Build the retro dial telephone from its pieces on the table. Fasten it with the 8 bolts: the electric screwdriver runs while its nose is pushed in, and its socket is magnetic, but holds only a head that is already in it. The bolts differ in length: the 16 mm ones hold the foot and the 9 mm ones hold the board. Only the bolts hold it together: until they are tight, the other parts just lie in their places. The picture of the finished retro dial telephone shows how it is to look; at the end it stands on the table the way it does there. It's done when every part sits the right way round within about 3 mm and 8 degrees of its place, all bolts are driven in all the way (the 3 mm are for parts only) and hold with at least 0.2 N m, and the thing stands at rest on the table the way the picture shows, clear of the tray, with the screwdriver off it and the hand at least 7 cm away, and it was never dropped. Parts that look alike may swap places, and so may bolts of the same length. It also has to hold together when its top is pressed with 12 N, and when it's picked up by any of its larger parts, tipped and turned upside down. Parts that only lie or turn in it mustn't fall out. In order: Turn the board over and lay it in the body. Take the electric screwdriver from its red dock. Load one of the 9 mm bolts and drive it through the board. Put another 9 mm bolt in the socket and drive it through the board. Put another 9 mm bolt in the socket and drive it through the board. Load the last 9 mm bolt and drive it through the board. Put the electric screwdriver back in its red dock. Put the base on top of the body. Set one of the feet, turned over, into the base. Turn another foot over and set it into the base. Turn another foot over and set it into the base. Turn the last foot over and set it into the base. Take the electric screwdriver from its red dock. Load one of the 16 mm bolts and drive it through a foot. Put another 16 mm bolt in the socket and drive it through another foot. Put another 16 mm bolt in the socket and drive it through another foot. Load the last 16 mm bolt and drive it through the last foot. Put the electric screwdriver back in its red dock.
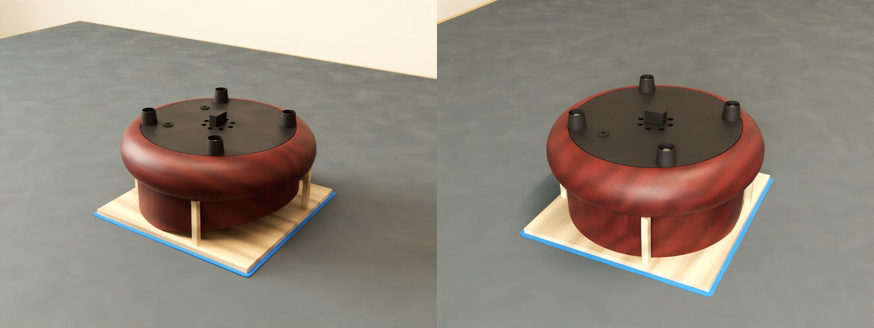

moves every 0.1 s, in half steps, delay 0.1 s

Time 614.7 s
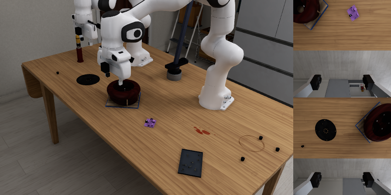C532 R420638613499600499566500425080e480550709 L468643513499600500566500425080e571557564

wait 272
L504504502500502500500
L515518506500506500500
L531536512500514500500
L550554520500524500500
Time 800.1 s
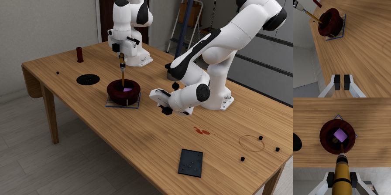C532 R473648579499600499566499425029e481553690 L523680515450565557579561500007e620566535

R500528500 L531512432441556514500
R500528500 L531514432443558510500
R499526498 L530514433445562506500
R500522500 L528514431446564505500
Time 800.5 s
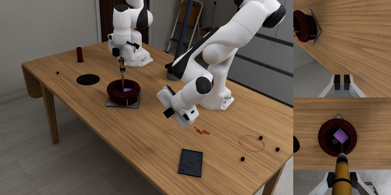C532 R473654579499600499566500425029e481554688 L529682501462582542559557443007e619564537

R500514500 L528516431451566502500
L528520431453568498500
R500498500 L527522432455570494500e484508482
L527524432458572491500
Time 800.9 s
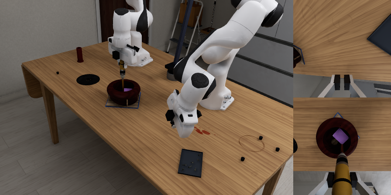C532 R473658579499600499566500425029e481555686 L535685486477594525519530406007e615564535

L526528435463572488500
L523532438468566487500
L523542440479544488500
L522548446490522493500
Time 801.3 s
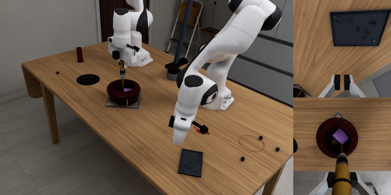C532 R473657579499600499566500425029e481555686 L541691472492599506469503405007e613567530

L515546466
L506536485
L500520497
hold
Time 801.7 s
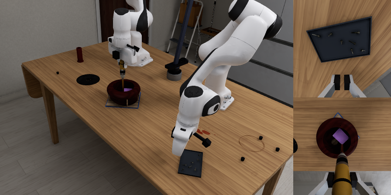C532 R473657579499600499566500425029e481555686 L544699464495600503459500409007e612574523

hold
hold
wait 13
R500502500
R501504502
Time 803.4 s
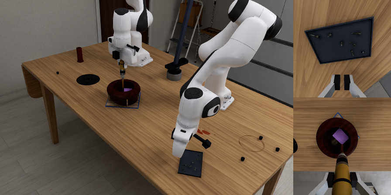C532 R473657579499600499566500425029e481555686 L544700464495600502460500408007e612574523

R500506503
R501502502
hold
hold
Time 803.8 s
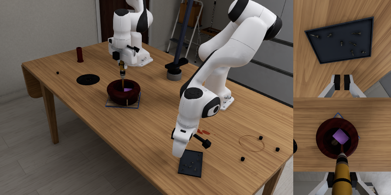C532 R473659579499600499566500425029e481555686 L544700464495600502460500408007e612574523

R500500500
hold
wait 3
R500500500
hold
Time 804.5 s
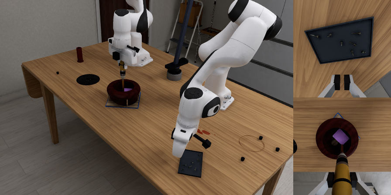C532 R473659579499600499566500425029e481555686 L544700464495600502460500408007e612574523

hold
R500500500
R500502500
hold
R500500500
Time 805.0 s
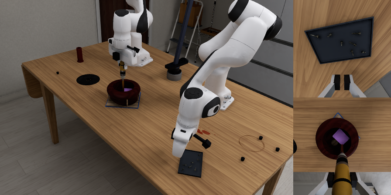C532 R473659579499600499566500425029e481555686 L544700464495600502460500408007e612574523

R500500500
hold
R500502500
hold
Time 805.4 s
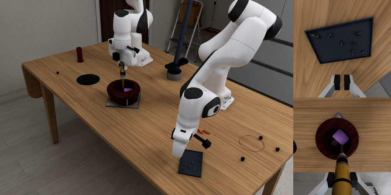C532 R473660579499600499566500425029e481555685 L544700464495600502460500408007e612574523

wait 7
R499500498
R498500497
hold
R503500498
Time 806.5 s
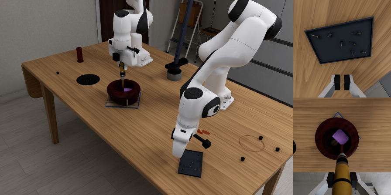C532 R473660579499600499566500425029e480555685 L544700464495600502460500408007e612574523

R506500501
R504500505
R499500506
R495502504
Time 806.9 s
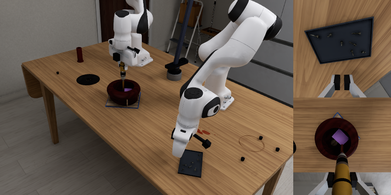C532 R473660579499600499566500425029e481555685 L544700464495600502460500408007e612574523

R496502501
R496500498
R499500496
R502500496
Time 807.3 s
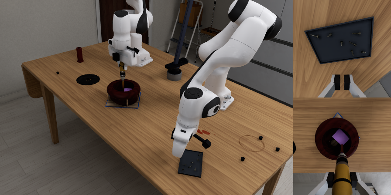C532 R473660579500600499566499425029e480555685 L544700464495600502460500408007e612574523

R504500499
R504500502
R501500504
R498502504
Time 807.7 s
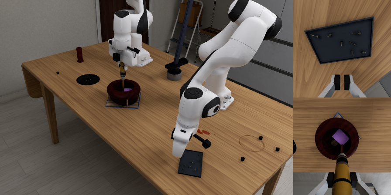C532 R473660579499600499566500425029e481555685 L544700464495600502460500408007e612574523

R496500501
hold
R499500498
R502502499
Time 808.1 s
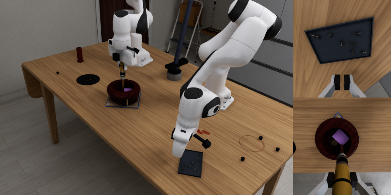C532 R473660579500600498566499425029e480555685 L544700464495600502460500408007e612574523

hold
hold
hold
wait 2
Re487500500
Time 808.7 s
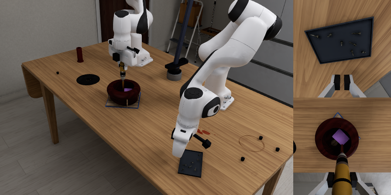C532 R473660579500600499566499425029e480555685 L544700464495600502460500408007e612574523

hold
hold
hold
hold
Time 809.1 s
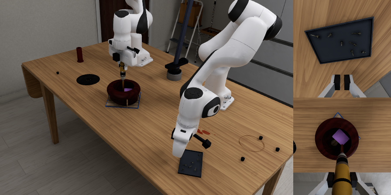C532 R473660579500600499566500425029e479555685 L544700464495600502460500408007e612574523

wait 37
R500504500
R500506500
R500508500
R500508500
hold
R500508500
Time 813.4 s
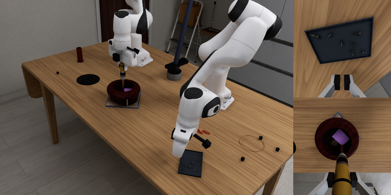C532 R473661579499600499566500425029e479555685 L544700464495600502460500408007e612574523

hold
hold
hold
hold
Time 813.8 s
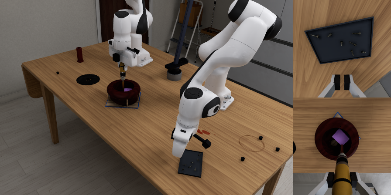C532 R473661579499600499566500425029e479555685 L544700464495600502460500408007e612574523

hold
R498508501
L503504498
L515516494500502500500
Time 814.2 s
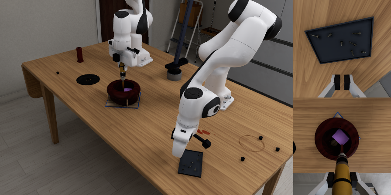C532 R473661579499600499566500425029e479555685 L544700464495600502460500408007e612574523

R500508500 L530528490
L538536487500502500500
L535536486498502501500
L527532490
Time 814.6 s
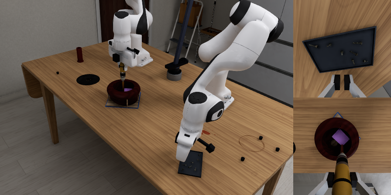C532 R473661579500600499566500425029e479556684 L549705462495600503459500409007e614577520

R501508502 L518526494500502500500
L508520497e506516488
L502516499
L500512500
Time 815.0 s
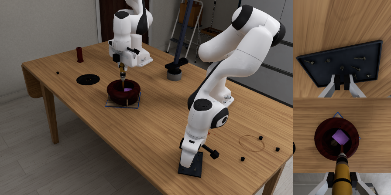C532 R473662579499600499566500425029e479556684 L553711461495600502457500410007e615580518

R498508501 L498510501
hold
L500502500
R500508500
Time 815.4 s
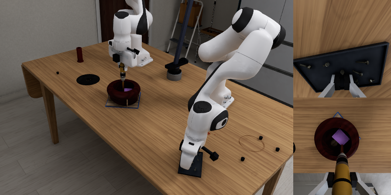C532 R473662579500600499566499425029e479556684 L553713461495600502458500409007e615582516

R500510500
hold
hold
hold
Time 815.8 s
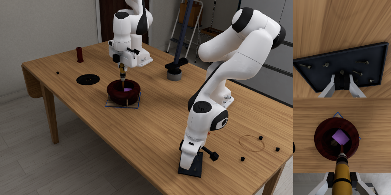C532 R473662579500600499566500425029e479556684 L553713461495600502458500409007e615582516

L500502500
R498510501
hold
L500502500
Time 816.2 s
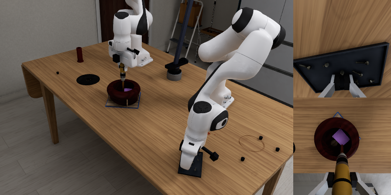C532 R473662579500600499566500425029e479556684 L553713461495600502458500409007e615582516

hold
hold
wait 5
L500500500500500500493
hold
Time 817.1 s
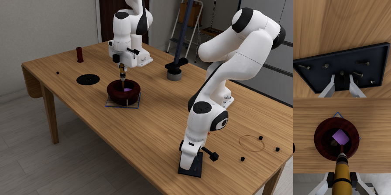C532 R473662579500600499566500425029e479556684 L553714461495600502458500409007e615582516

hold
hold
hold
hold
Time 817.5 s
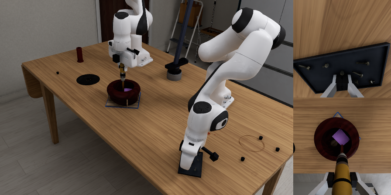C532 R473662579500600499566500425029e479556684 L553714461495600502458500409002e615582516

hold
hold
hold
hold
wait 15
